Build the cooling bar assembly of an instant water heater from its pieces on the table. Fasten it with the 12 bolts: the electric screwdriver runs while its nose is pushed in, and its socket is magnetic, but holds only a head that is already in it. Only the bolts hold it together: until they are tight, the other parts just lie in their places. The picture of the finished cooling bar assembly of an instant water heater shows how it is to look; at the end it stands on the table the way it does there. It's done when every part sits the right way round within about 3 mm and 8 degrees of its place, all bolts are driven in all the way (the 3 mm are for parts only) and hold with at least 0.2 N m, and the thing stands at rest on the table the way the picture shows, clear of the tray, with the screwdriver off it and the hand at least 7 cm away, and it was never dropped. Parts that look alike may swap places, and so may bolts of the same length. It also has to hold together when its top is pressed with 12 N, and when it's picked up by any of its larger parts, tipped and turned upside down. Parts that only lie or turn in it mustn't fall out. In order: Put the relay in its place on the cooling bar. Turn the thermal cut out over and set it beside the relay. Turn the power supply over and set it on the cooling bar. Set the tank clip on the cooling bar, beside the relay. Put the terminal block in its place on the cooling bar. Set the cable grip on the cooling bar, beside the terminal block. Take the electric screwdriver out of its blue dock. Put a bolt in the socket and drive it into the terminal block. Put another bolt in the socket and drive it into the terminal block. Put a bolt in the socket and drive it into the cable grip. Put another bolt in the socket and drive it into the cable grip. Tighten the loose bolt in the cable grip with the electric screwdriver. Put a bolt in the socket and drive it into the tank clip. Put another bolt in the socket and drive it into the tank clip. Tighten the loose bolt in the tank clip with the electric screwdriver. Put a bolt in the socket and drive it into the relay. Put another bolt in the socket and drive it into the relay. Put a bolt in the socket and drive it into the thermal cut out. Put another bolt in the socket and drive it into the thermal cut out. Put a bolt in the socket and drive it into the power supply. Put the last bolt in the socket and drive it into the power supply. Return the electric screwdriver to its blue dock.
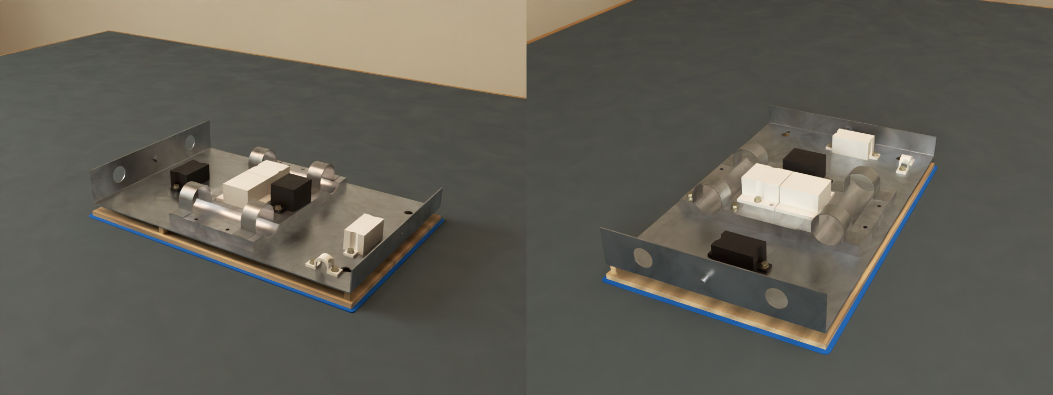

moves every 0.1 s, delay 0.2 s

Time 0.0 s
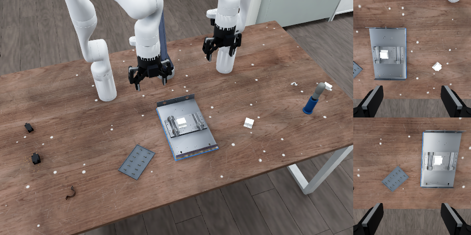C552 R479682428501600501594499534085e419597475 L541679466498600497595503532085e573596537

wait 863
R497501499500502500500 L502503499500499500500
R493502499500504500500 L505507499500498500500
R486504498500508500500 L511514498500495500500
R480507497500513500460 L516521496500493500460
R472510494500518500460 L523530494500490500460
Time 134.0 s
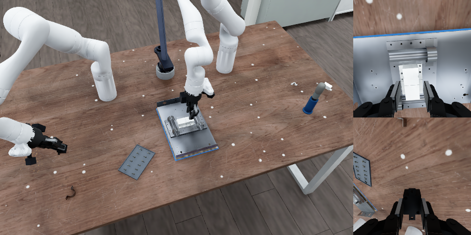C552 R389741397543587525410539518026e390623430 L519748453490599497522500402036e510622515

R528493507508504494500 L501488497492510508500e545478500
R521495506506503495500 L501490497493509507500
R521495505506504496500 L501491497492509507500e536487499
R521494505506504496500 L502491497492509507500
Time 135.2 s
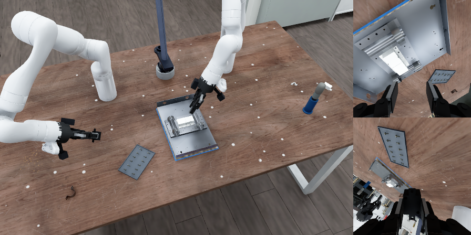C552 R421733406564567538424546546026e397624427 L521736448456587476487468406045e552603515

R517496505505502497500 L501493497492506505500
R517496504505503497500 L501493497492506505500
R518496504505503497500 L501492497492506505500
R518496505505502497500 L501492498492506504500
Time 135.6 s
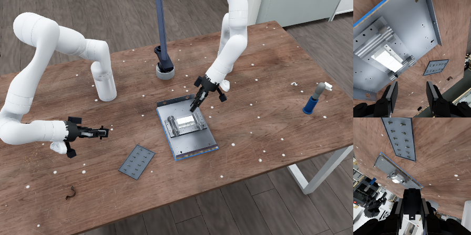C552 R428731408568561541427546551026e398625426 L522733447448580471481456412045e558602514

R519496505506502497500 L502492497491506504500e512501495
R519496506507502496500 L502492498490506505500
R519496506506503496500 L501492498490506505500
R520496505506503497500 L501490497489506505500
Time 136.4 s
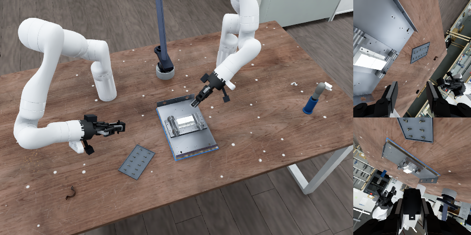C552 R445728413575547546435542564026e402627424 L523726444432563461474431433045e566604509

R527493507508502496500 L502490496486506506500
R529493508509503496500 L502489497485506506500
R532494509511503495500 L502488497483506506500
R534494509511503495500 L502486497482506506500
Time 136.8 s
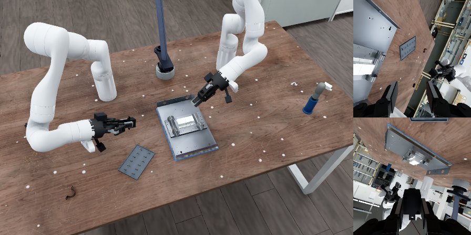C552 R456725416579537548440538570026e406629421 L524722442424549457474417451045e570607502

R540493511513502494500 L502487496482505506500
R547491513515502494500 L503488496482505506500
R552492514517502493500 L502490497485504506500
R553492514517502492500 L501492497490503505500
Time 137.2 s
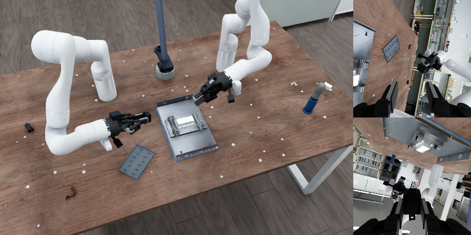C552 R475722422584519551445527579026e413634416 L525716439417530452478405479045e578616489

R552494515517501492500 L500496499494502503500
R550495514517501493500
R545497513515501494500 L500500500
R538498511513501495500 L499500500
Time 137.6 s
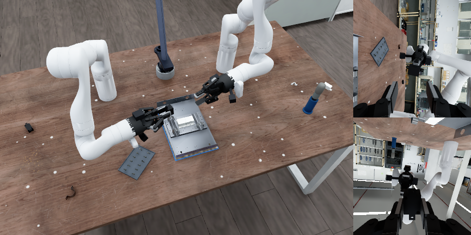C552 R495719428585500553448514584026e420642411 L526714438415521452482402490045e581620485

R528499508509501496500
R518500504506500498500
R509501501503500499500
R503500500
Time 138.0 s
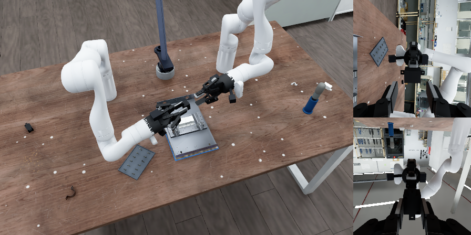C552 R510718432584485551448503586026e428651406 L525714438415521452482402490045e581620484

hold
hold
hold
R500500500
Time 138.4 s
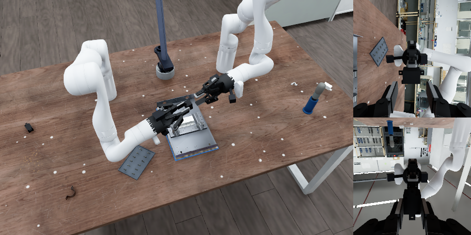C552 R511718432584484551448502586026e430653406 L525714438415521452482402490045e581620484

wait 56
L498500499
L496501497
L491502494
L486504491
L483504490
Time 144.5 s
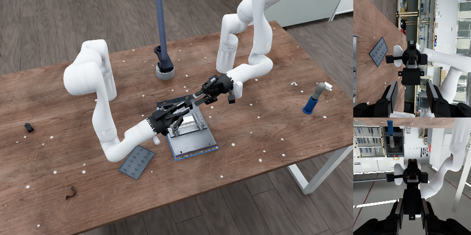C552 R511718432584484551448502586026e430653406 L524714437415521452482402490045e580621483

L484504490500500501500
L489502492
L493502496
hold
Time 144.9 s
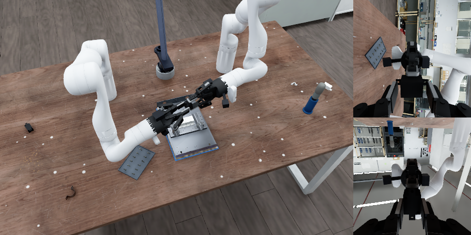C552 R512718432584484551448502586026e430653406 L517716433414520452483402490045e576623481

hold
L500500500
L500500500500500500460
L500500500500500500460
L500500500500500500460
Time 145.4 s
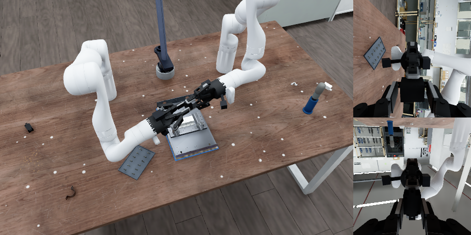C552 R511718432584484551448502586026e430653406 L517716433414520452483402490045e575623480

L500500500500500500460
hold
hold
hold
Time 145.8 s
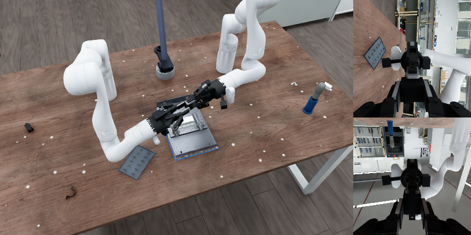C552 R511718432584484551448502586026e430653406 L517716433414520452483402490033e575623480

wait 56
R500500500500500500515
hold
hold
hold
hold
hold
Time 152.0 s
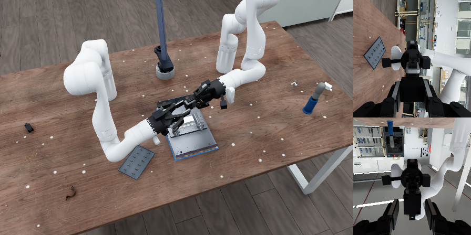C552 R511718432584484551448502586041e430653406 L516716433414520452483402490033e575623480

hold
R498501499
R496501497
R493502494
R490502493e497502498
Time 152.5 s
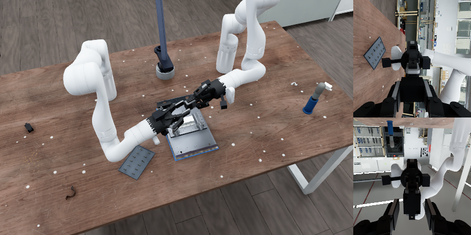C552 R511718432584484551448502586041e430653406 L516716433414520452483402490033e575623480

R485503491
R481503489e484504496
R476504489500500502500e471502496 L501500500
R472503491501500505500 L502500501
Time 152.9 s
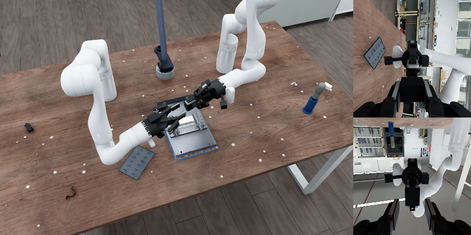C552 R506719429584484551449502586041e427654405 L516716433414520452483402490033e575623480

R465502494501499508500 L504500502
R458502497501499512496 L505500503500500499500
R451503502502499516500 L506502504502500496500
R447504506503500519500 L505506505503500492500
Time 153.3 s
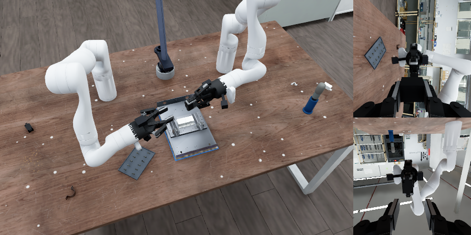C552 R490721426586493551448494586041e415649406 L518716433415520452483402490033e576623481

R445505507503500521500 L502513505505501487500
R445506507502500521500 L500518504508501483500
R448505507502501520500 L499521504509502479500e470474536
R452506506502502519500 L499523504510502477500e460476537
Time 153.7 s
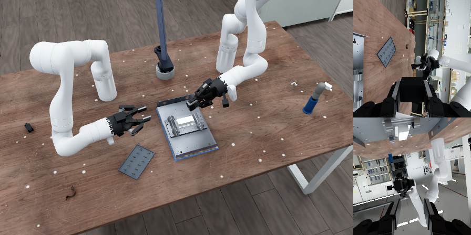C552 R469722428586512550453479585037e409639413 L519720435418534454470406485033e574618486

R456506506502502517500 L499524503510502476500e456482534
R463506505502501515500 L499521501509501479500
R468505504501501513500 L499518501508501482500
R470505504500501511500 L499516501507501483500
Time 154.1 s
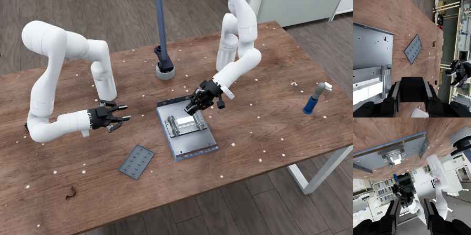C552 R449725431582532548464465586037e404629422 L519729437432563464442423474033e560610499

R470506504501502511500 L499516501507502483500e475498513
R472506503501502511500 L499515501507502484500e468502509
R474506502501502510500 L499516502507502485500e465506505
R475507502500503510500 L499516502507502486500e462510503
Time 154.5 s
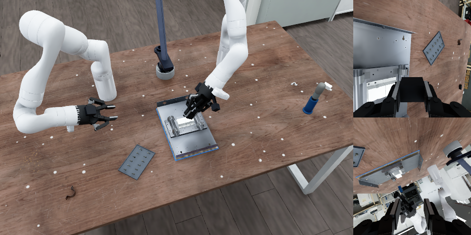C552 R436727433577545546473458587037e403624427 L519736437448581472425442469033e551607506

R474508503500503510500 L499516502507502486500e458513502
R470508504501503511500 L499518502508503484500e451520501
R464509504501504513500 L498520502510503482500e442528500
R460509503500505514500 L498522503511503481500e436537499
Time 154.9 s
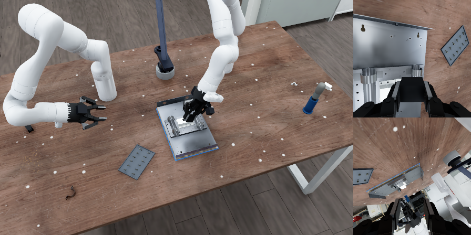C552 R424730434572555543483454587037e402621430 L519741437465592482414461466033e535611508

R455510504500507516500 L499522504510503481500
R449512506500508519500 L500521504510504482500e454538495
R445513507499509520500 L500516503508503486500
R444514506499510520500 L500511502506502491500
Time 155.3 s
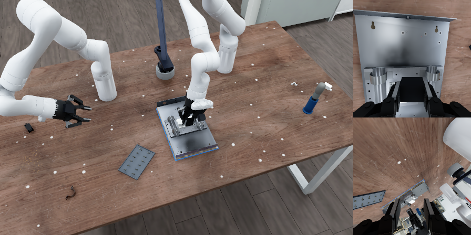C552 R406734436562569537502452588037e400618434 L519749438491599496406490467033e512624508

R443515506498511520500 L501506501503501496500
R444516507497511520500 L501503501
R444515507497512519500
R444515507496512518500
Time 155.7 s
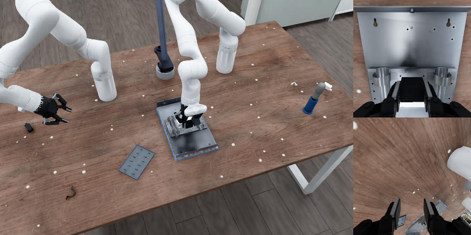C552 R382740439545585527528458586037e399615438 L519753439503600503405503469033e503633506

R442516505495512518500
R442516504495513518500
R443518505494513518500
R446521506494513517500
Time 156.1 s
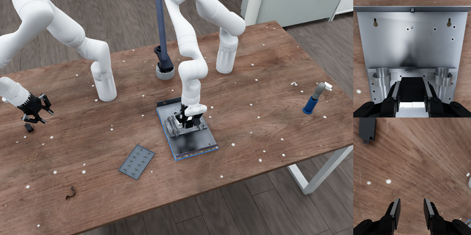C552 R357746442526595515553473580037e395614440 L519753439502600503405503469033e503633506

R453520505494511514500
R463517504495509511500
R474512502496507509500
R484508501497505506500
